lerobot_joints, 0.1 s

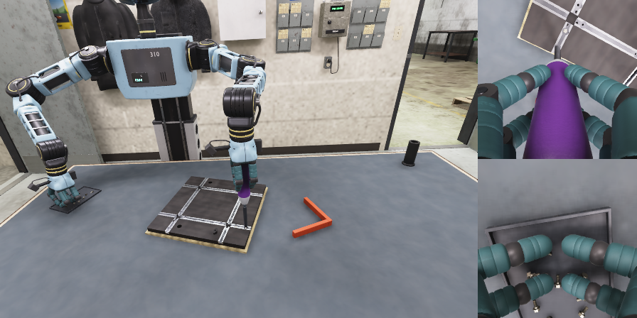R joints 58 59 -95 100 -121 61 -10, 433 -294 -1, 10 -6 -99, -48 -88 0, 6, tips 19 -11 109, 19 11 109, -19 11 109, -19 -11 109. L joints 77 42 -77 53 80 -88 22, 595 368 179, -1 0 -100, -98 -19 1, 11, tips 19 13 130, 19 -13 129, -19 -9 129, -19 10 129. Torso joints 731. Base. Camera 1162 385 548, -89 -4 -46, -2 100 -5
{"right_j1.pos": 58.4, "right_j2.pos": 59.3, "right_j3.pos": -94.9, "right_j4.pos": 100.0, "right_j5.pos": -121.5, "right_j6.pos": 60.6, "right_j7.pos": -10.0, "right_grip.pos": 5, "right_thumb_x.pos": 18.6, "right_thumb_y.pos": -11.3, "right_thumb_z.pos": 108.9, "right_index_x.pos": 18.6, "right_index_y.pos": 11.0, "right_index_z.pos": 108.8, "right_middle_x.pos": -18.6, "right_middle_y.pos": 11.1, "right_middle_z.pos": 109.3, "right_ring_x.pos": -18.6, "right_ring_y.pos": -11.0, "right_ring_z.pos": 109.1, "left_j1.pos": 77.5, "left_j2.pos": 41.5, "left_j3.pos": -77.0, "left_j4.pos": 53.1, "left_j5.pos": 79.8, "left_j6.pos": -88.4, "left_j7.pos": 21.6, "left_grip.pos": 10, "left_thumb_x.pos": 19.0, "left_thumb_y.pos": 13.5, "left_thumb_z.pos": 129.6, "left_index_x.pos": 18.6, "left_index_y.pos": -13.4, "left_index_z.pos": 129.4, "left_middle_x.pos": -18.6, "left_middle_y.pos": -9.0, "left_middle_z.pos": 128.9, "left_ring_x.pos": -18.6, "left_ring_y.pos": 10.4, "left_ring_z.pos": 129.0, "t1.pos": 731.0, "forward.pos": 0.0, "left.pos": 0.0, "turn_left.pos": 0.0}

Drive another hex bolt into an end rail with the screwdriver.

{"right_j1.pos": 58.2, "right_j2.pos": 59.1, "right_j3.pos": -95.0, "right_j4.pos": 99.7, "right_j5.pos": -121.7, "right_j6.pos": 60.3, "right_j7.pos": -10.0, "right_grip.pos": 3, "right_thumb_x.pos": 18.6, "right_thumb_y.pos": -9.8, "right_thumb_z.pos": 108.4, "right_index_x.pos": 18.6, "right_index_y.pos": 9.0, "right_index_z.pos": 107.8, "right_middle_x.pos": -18.6, "right_middle_y.pos": 8.1, "right_middle_z.pos": 107.8, "right_ring_x.pos": -18.6, "right_ring_y.pos": -8.0, "right_ring_z.pos": 107.6, "left_j1.pos": 77.4, "left_j2.pos": 41.4, "left_j3.pos": -77.0, "left_j4.pos": 53.0, "left_j5.pos": 79.8, "left_j6.pos": -88.2, "left_j7.pos": 21.6, "left_grip.pos": 0, "left_thumb_x.pos": 17.6, "left_thumb_y.pos": 1.1, "left_thumb_z.pos": 124.5, "left_index_x.pos": 21.6, "left_index_y.pos": 7.3, "left_index_z.pos": 118.6, "left_middle_x.pos": -15.6, "left_middle_y.pos": 5.8, "left_middle_z.pos": 121.8, "left_ring_x.pos": -15.6, "left_ring_y.pos": -2.8, "left_ring_z.pos": 122.9, "t1.pos": 731.1, "forward.pos": 0.0, "left.pos": -0.1, "turn_left.pos": 0.0}
